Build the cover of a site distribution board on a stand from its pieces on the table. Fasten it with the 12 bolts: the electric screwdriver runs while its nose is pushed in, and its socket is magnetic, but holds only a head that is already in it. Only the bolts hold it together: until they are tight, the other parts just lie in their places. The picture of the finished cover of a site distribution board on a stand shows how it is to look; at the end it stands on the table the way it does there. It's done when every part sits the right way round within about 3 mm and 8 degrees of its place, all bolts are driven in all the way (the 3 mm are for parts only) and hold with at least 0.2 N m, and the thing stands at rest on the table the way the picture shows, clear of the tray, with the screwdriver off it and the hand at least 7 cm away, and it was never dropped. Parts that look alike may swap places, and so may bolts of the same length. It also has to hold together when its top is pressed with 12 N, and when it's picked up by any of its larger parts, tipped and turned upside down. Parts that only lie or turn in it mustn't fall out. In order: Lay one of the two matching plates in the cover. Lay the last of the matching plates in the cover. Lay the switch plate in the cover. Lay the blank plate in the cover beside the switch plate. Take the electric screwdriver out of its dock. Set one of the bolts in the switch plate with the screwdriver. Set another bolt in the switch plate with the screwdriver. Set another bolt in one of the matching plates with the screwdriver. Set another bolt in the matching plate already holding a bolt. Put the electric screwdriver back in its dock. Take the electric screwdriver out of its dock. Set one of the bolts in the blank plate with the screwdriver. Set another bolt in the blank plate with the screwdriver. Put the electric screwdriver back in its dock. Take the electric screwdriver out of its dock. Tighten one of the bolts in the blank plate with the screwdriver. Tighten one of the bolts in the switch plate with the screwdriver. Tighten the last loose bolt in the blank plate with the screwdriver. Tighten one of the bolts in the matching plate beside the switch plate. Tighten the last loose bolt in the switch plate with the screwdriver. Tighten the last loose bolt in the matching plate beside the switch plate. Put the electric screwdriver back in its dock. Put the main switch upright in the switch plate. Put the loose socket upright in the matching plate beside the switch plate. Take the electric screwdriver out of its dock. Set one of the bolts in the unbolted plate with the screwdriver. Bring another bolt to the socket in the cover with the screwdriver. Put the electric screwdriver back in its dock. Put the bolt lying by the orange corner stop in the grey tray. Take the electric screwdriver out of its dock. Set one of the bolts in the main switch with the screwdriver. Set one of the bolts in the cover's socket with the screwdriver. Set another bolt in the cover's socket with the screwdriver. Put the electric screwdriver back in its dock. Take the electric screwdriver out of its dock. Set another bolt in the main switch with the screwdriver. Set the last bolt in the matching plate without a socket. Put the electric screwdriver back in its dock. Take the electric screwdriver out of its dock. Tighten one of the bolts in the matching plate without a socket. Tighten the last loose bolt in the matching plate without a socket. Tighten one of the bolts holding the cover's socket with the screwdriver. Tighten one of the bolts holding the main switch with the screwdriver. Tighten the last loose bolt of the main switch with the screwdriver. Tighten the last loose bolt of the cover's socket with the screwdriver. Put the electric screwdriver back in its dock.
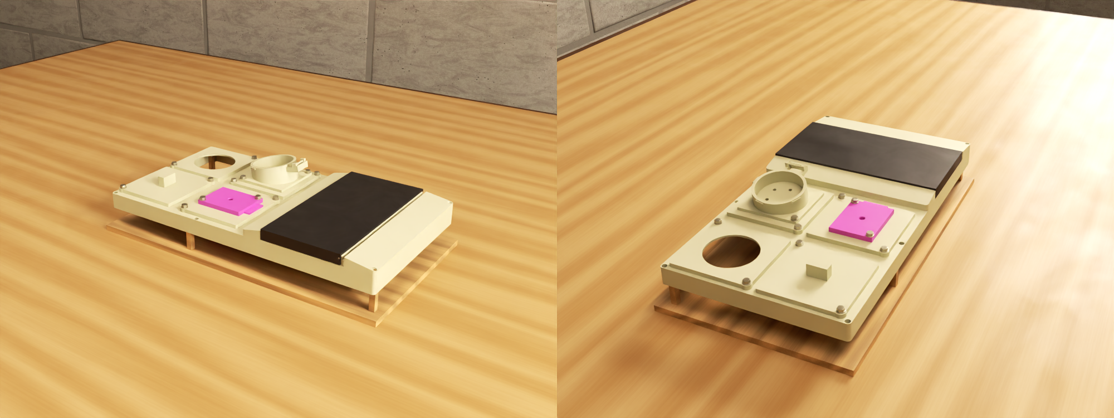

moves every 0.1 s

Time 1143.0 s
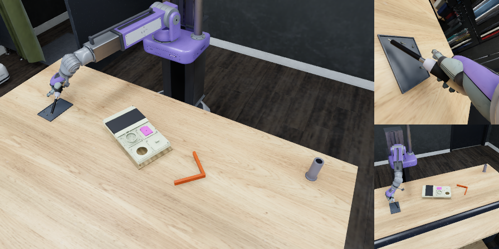C545 R342743549504598521400503508000t565595579i521544587m505536582r489534578l472540574e384692560

hold
hold
hold
hold
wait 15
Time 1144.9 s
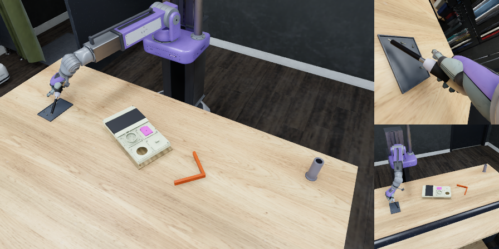C545 R342743549504598521400503508000t565595579i521544587m505536582r489534578l472540574e384692560

hold
R500496500
R500493500500499500500
R502488496501498500500
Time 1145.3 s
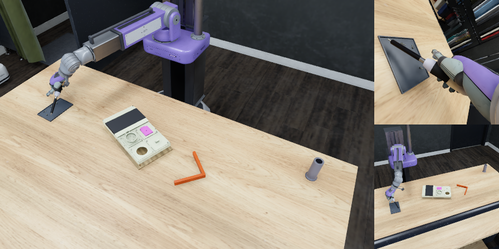C545 R342742549504597522400503507000t565596579i521544587m505536582r489534578l472540574e384691560

R505484492501496501500
R509480484503493502500
R512477477504490502500
R515475471505487503500
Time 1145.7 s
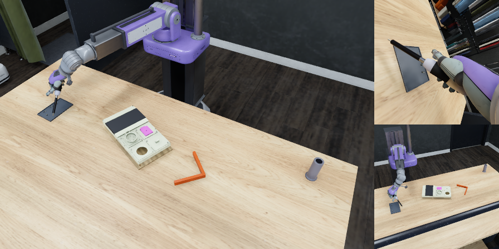C545 R346733541499596527400500495000t565595579i521544587m505536582r489534578l472540574e388686554

R518476468506485503500
R521477465507484504500
R522478464507484504500
R524479463507484505500
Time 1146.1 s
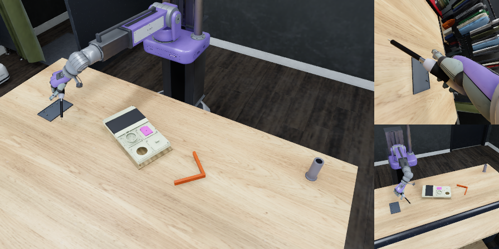C545 R354724526486592536404496471000t565595579i521544587m505536582r489534578l472540574e398680543

R524480464507484505500
R526482465507484505500
R527485465507484505500
R528488466507485505500
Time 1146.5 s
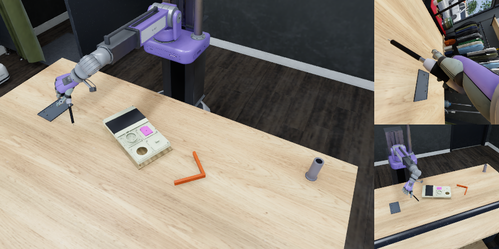C545 R365717510470586541414494449000t565595579i521544587m505536582r489534578l472540574e411676532

R530489467507485505500
R532490467507485505500
R533489467507485506500
R534489468507484506500
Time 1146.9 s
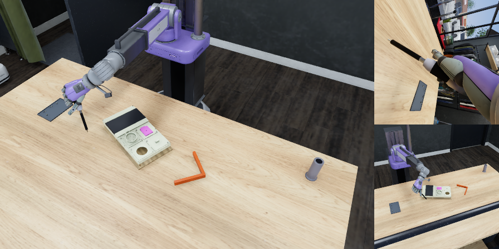C545 R378713496453578542428494431000t565595579i521544587m505536582r489534578l472540574e425676522

R535489470506485506500
R536489470506485507500
R538489470507485507500
R539489472507486507500
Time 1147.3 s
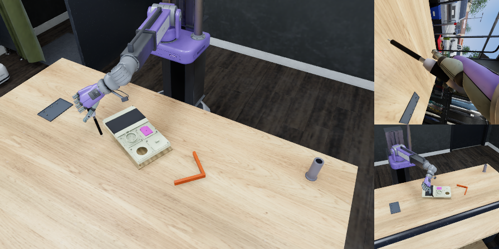C545 R393708482437568538446496416000t565595579i521544587m505536582r489534578l472540574e440676515

R541489472507486507500
R541490474506486507500
R542491475506486508500
R544491477506486508500
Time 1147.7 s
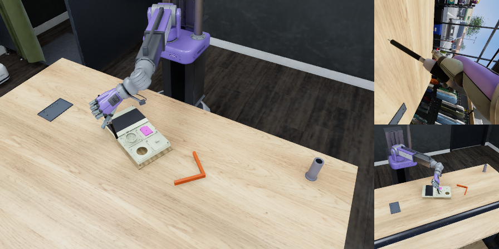C545 R411704470422555529465500406000t565595579i521544587m505536582r489534578l472540574e457676509

R546492478506486508500
R547493479506487509500
R549494478506487509500
R548496480506487509500
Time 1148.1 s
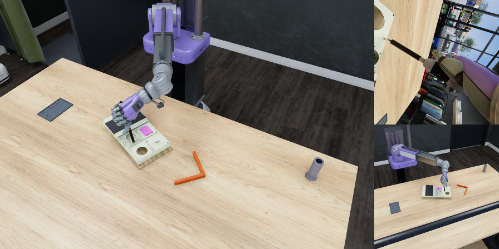C545 R431702460411542517484506402000t565595579i521544587m505536582r489534578l472540574e475677505

R548497482505488508500
R545500484504490507500
R539504486503492506500
R529508490502494504500
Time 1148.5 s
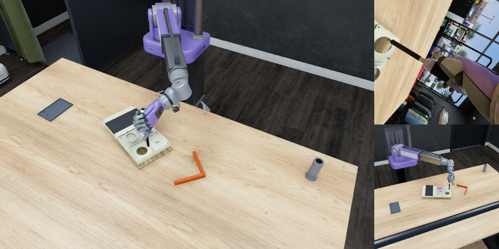C545 R449703452405531507496511401000t565595579i521544587m505536582r489534578l472540574e491681502

R520510493
R512507496501498500500
R505504499
hold
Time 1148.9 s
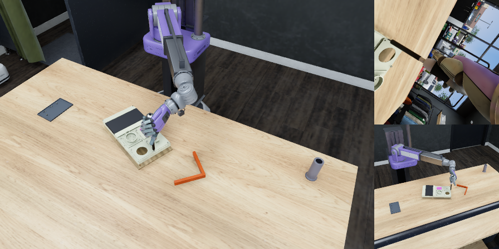C545 R453706450405529505499512401000t565595579i521544587m505536582r489534578l472540574e496685501

hold
hold
R500499501
hold
hold
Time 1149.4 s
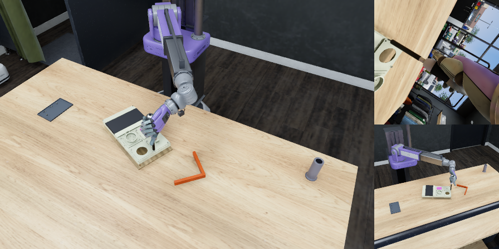C545 R453707450405530505499512401000t565595579i521544587m505536582r489534578l472540574e496685501

hold
hold
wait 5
R499498502
R497498502
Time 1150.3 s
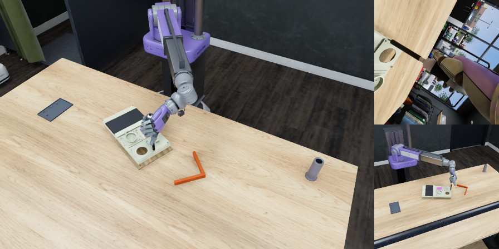C545 R453707450405530505499512401000t565595579i521544587m505536582r489534578l472540574e496685501

R495498502
R494499503
R494499503
R496500503
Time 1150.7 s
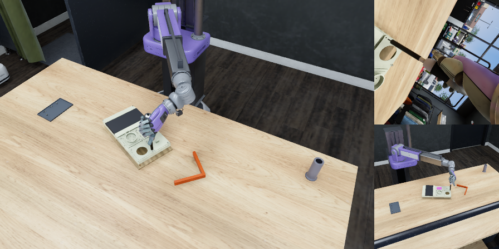C545 R451707451405530505499512401000t565595579i521544587m505536582r489534578l472540574e494686501

R498501502
hold
R500500501
hold
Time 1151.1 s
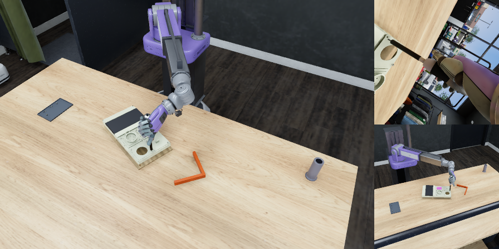C545 R451708451405530505499512401000t565595579i521544587m505536582r489534578l472540574e494686501

R501499502
hold
R500499501
hold
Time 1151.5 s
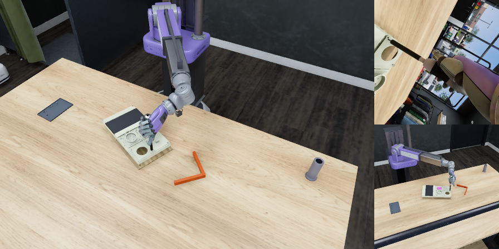C545 R451708451405530505499512401000t565595579i521544587m505536582r489534578l472540574e494687502

hold
hold
hold
hold
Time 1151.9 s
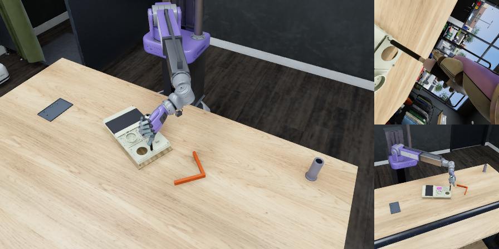C545 R451708451405530505499512401000t565595579i521544587m505536582r489534578l472540574e494687501

hold
R499497501
R500496501
R502496501
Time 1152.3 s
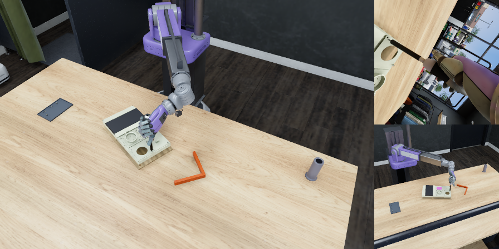C545 R451708451405530505499512401000t565595579i521544587m505536582r489534578l472540574e494686501

R504497501
R502498501
R500499501
R499500502
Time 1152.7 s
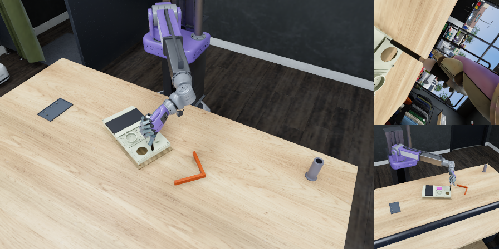C545 R452708451405530505499512401000t565595579i521544587m505536582r489534578l472540574e495686501

hold
R500499502
hold
hold
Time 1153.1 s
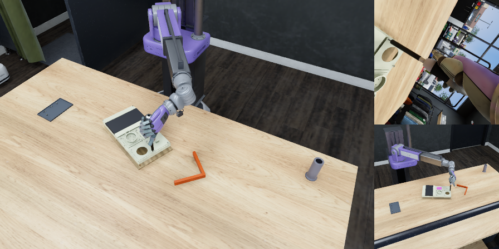C545 R452708451405530505499512401000t565595579i521544587m505536582r489534578l472540574e495687502

hold
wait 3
R499499501
R499500501
hold
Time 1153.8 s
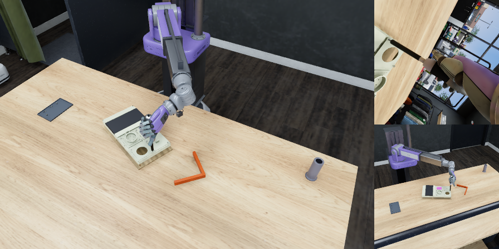C545 R452709451405530505499512401000t565595579i521544587m505536582r489534578l472540574e494687501

R500499501
R500499501
R500499501
R500499501
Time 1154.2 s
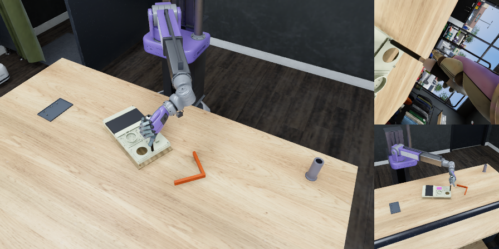C545 R452709451405530505499512401000t565595579i521544587m505536582r489534578l472540574e495687501

hold
R500499501
R499499501
hold
R500499502
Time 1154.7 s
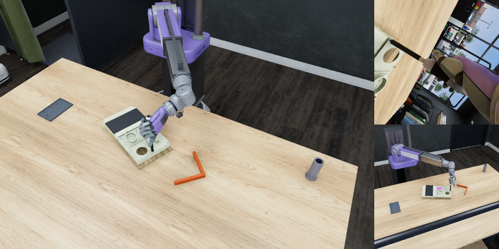C545 R452709451405530505499512401000t565595579i521544587m505536582r489534578l472540574e494688501

hold
R500499501
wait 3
R499499501
R498500501
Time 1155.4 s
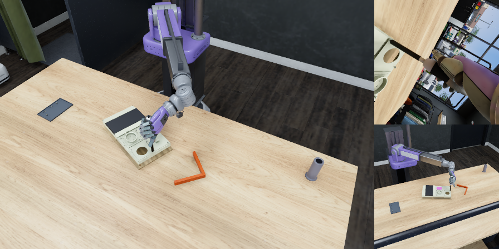C545 R452710451405530505499512401000t565595579i521544587m505536582r489534578l472540574e494688501

R498502501
R497504502
R497504502
hold
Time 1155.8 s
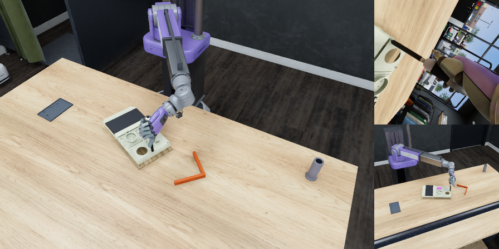C545 R451711451405531505499512401000t565596579i521544587m505536582r489534578l472540574e494688501

hold
hold
hold
hold
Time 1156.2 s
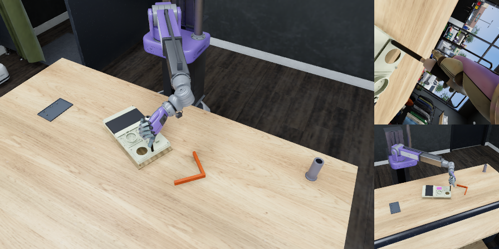C545 R451711451405531505499512401000t565596579i521544587m505536582r489534578l472540574e493688501

hold
hold
hold
hold
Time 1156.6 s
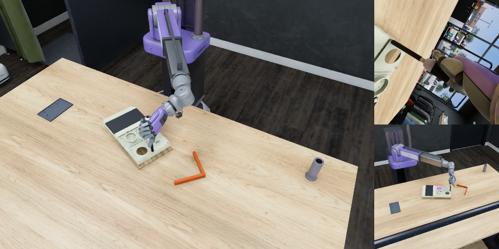C545 R451711451405531505499512401000t565596579i521544587m505536582r489534578l472540574e493688501

hold
hold
hold
hold
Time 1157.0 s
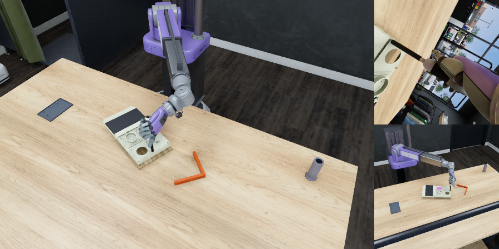C545 R451711451405531505499512401000t565596579i521544587m505536582r489534578l472540574e493688501

hold
R499500501
R500499501
R501497500
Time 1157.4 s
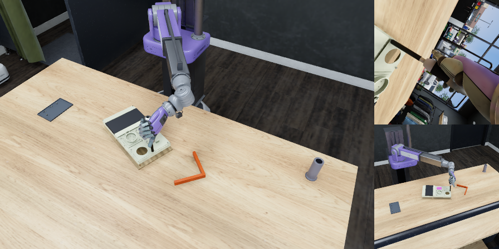C545 R451711451405531505499512401000t565596579i521544587m505536582r489534578l472540574e494688501

hold
hold
hold
hold
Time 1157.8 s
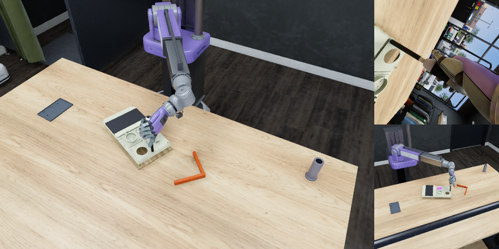C545 R451710451405530505499512401000t565595579i521544587m505536582r489534578l472540574e494688501

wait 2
R500500502
hold
R500499501
R497499503498500497500
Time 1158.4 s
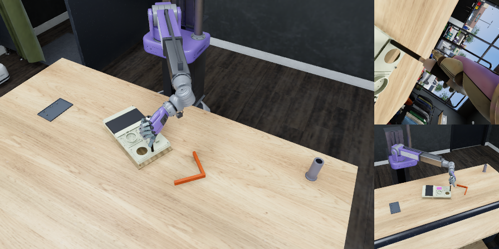C545 R452710451405530505499512401000t565595579i521544587m505536582r489534578l472540574e494688501

R493501507495500493500
R489503511492500490500
R488504513490500488500
R487505513489501487500
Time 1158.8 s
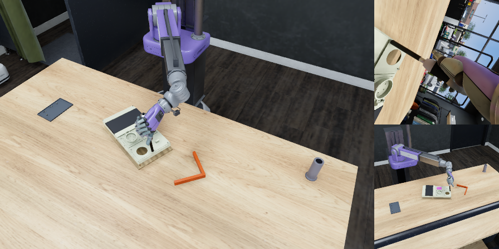C545 R448712455409542501500502400000t565595579i521544587m505536582r489534578l472540574e488687507

R486506513489501487500i500498495
R488506511491500489500
R491505509493499491500
R494503505496500494500
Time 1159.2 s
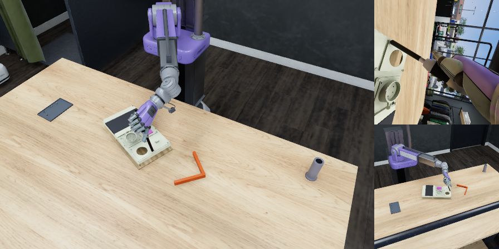C545 R443716459417556495498489401000t565595579i521544587m505536582r489534578l472540574e481688515

R497500502498500497500
R499498501
R500497501i500498495m500499494
R500496501
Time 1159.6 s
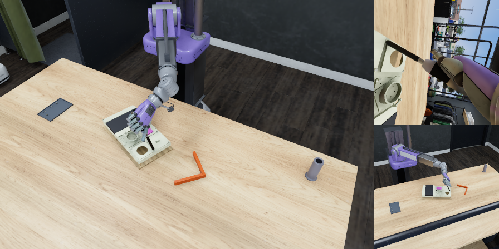C545 R442716459419558494498487401000t565595579i521543587m505535582r489534578l472540574e479688516

hold
hold
hold
hold
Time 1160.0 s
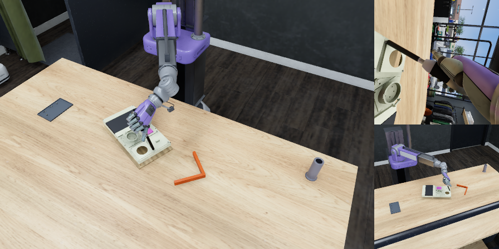C545 R443715459419558494498487401000t565595579i521543586m505535582r489534578l472540574e480687516

hold
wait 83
R499497501
R498495502
R497490503
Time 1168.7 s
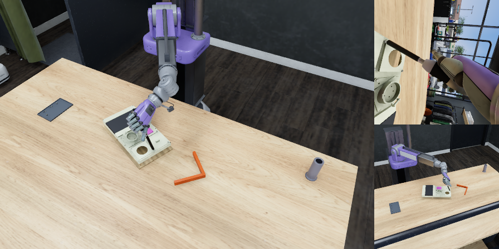C545 R442715459419558494498487401000t565595579i521543586m505535582r489534578l472540574e479687516

R495484504500500500500
R492480505501501501500
R487479506503502504500
R482480507505504507500
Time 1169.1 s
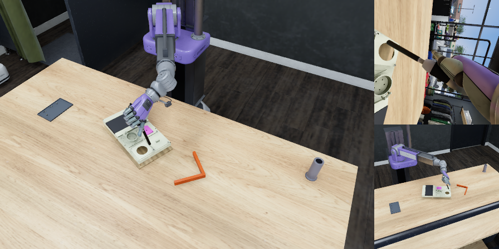C545 R439708461417556496497489401000t565595579i521543586m505535582r489534578l472540574e477681516

R477485509507506509500
R474489511509506511500
R472491511509506512500
R473493511508507512500
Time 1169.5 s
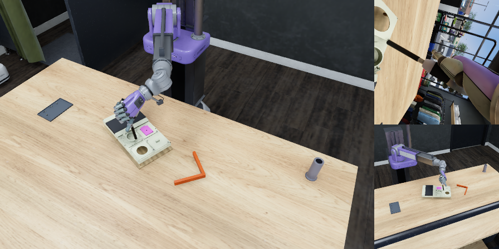C545 R428703465410542509490500401000t565595579i521543586m505535582r489534578l472540574e473680514

R476496510507506510500
R482499508506504508500
R489502505504503504500
R495502503
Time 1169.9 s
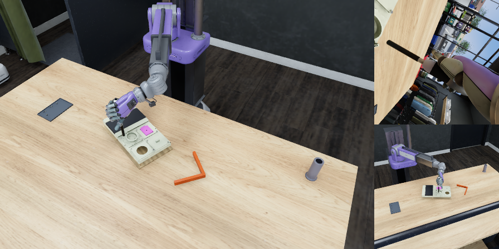C545 R420702468406530518483507402000t565595579i521543586m505535582r489534578l472540574e470683512

R499500502500500500500
R500499502500500500500
hold
hold
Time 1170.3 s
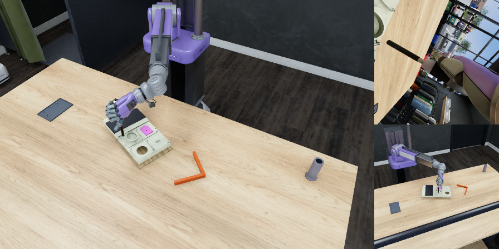C545 R419703468406529519482508402000t565595579i521543586m505535582r489534578l472540574e470684512

hold
R499499501
R499501501
R499503501
R500504502
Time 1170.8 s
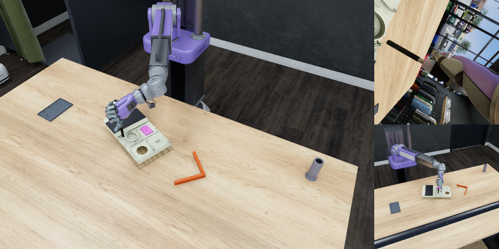C545 R419704468406529519482507402000t565595579i521543586m505535582r489534578l472540574e470685512

R500504502
R500504501
R500503501
R500503501
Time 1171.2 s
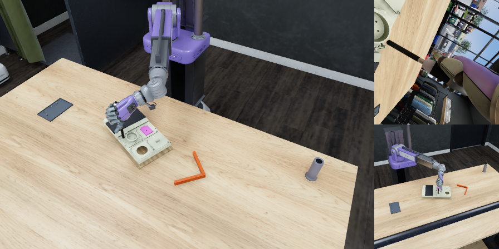C545 R419707468406529519482507402000t565595579i521543586m505535582r489534578l472540574e470687512

hold
hold
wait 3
R499499502
R499499504
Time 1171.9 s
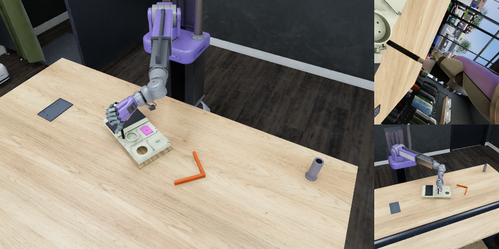C545 R419707468406529519482507402000t565595579i521543586m505535582r489534578l472540574e470687512

R499498505
R499498506
R499498506
R500498505
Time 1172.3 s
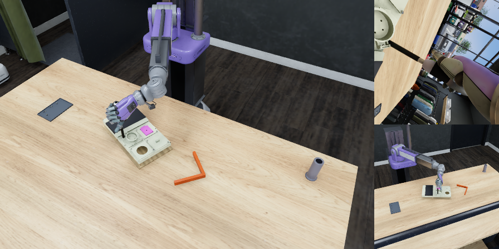C545 R419707470406529519482507402000t565595579i521543586m505535582r489534578l472540574e469687514

R500498505
R500499505
R500499505
R500498506
